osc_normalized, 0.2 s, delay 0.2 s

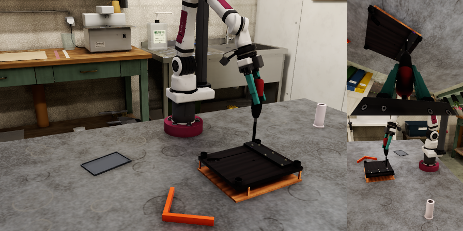R 380 96 238, 34 18 -92, -48 88 0, 34. Camera 1182 -538 537, -87 36 -34, 38 92 0

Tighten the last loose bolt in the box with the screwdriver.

[-0.001, -0.002, -0.002, 0.000, 0.000, 0.000, 1.00]
